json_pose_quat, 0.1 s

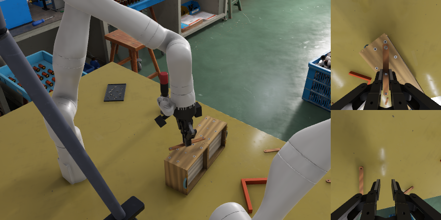R 515 -518 103, 1 20 -98, 2 98 20, 26. L 314 13 184, 1 -8 -100, 45 89 -7, 12. Camera -348 -544 945, 57 56 -60, 68 -73 -4
{"right": {"position": [0.515, -0.518, 0.103], "rotation": [0.003, 0.012, 0.995, 0.102], "gripper": 0.026}, "left": {"position": [0.314, 0.013, 0.184], "rotation": [0.014, 0.231, 0.972, -0.040], "gripper": 0.012}}

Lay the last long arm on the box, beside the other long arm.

{"right": {"position": [0.526, -0.560, 0.088], "rotation": [0.000, 0.050, 0.998, 0.034]}, "left": {"position": [0.307, 0.012, 0.169], "rotation": [0.004, 0.224, 0.975, -0.002], "gripper": 0.008}}
